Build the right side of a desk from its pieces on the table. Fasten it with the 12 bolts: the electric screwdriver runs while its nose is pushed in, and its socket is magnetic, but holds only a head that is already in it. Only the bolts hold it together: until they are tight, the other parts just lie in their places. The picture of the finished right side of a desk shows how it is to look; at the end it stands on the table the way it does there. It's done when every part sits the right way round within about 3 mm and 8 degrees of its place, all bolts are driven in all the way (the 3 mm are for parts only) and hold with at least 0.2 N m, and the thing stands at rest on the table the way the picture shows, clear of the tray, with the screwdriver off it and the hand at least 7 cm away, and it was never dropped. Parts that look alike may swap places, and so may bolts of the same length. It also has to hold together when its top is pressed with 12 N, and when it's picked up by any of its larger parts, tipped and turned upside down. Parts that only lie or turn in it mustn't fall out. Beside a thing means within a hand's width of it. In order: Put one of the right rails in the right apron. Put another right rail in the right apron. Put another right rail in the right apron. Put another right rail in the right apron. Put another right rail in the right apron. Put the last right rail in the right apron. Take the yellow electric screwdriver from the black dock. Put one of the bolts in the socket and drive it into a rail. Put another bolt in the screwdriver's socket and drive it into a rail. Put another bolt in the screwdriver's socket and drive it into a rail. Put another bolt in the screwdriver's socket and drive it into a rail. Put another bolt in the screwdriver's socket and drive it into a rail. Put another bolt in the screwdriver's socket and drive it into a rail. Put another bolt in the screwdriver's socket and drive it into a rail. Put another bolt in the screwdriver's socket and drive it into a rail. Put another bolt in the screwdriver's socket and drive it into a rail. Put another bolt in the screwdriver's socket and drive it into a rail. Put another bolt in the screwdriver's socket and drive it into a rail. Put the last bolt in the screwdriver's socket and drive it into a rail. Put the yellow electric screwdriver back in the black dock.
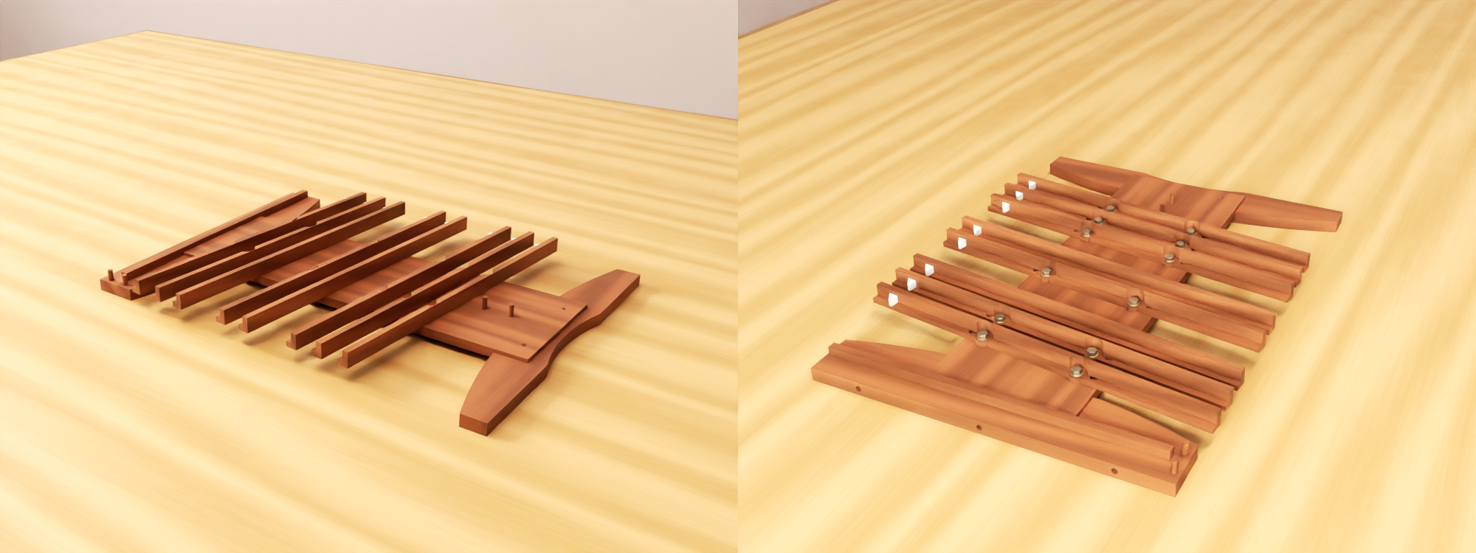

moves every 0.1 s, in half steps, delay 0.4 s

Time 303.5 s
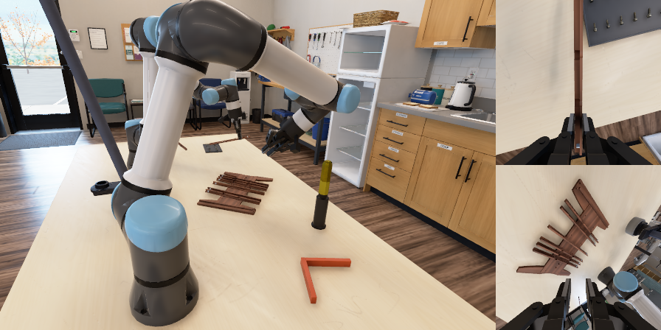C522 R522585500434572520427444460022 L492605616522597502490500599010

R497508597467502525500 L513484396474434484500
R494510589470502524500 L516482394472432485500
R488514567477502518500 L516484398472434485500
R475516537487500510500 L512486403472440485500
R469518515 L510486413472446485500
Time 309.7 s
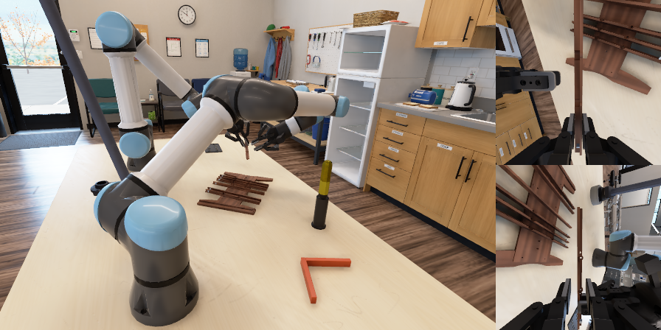C522 R510593540413550496450413498022 L500595554550587502413550496010

hold
hold
hold
hold
hold
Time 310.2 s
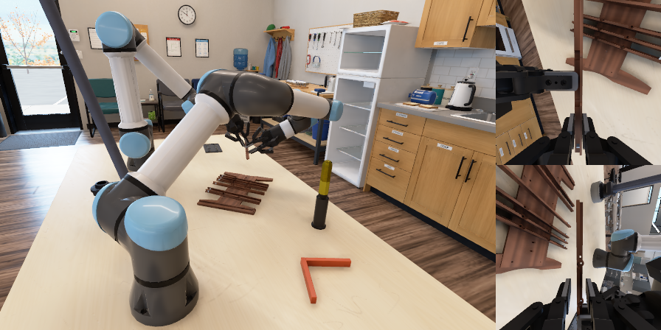C522 R505596539413550497450413498022 L500595554550587502413550496010

R500500500500500500484
hold
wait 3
R500500500500500500497
hold
hold
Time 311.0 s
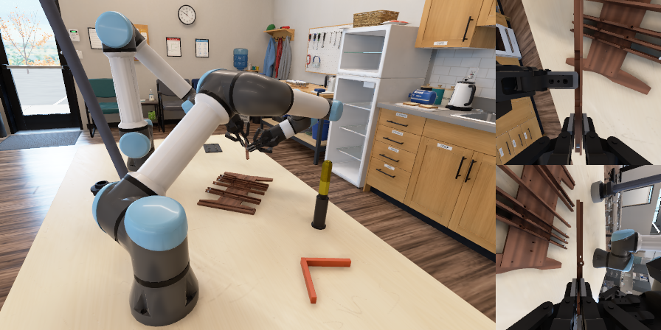C522 R505596539413550497450413498004 L500595554550587502413550496010

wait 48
L500500500500498500515
L500500500500498500512
hold
hold
L497496501
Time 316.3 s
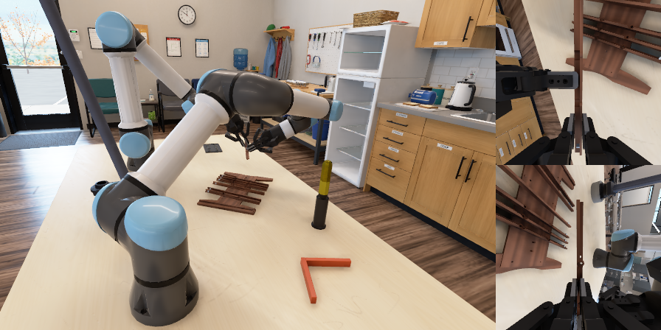C522 R505596539413550497450413498003 L500595554550587502413550496010

L488482501
R502498501 L478464501500502500500
R513492499 L464452506502504501500
R524486495503498499500 L453452517505510502500
R517492477511492490500 L442474538515526506500
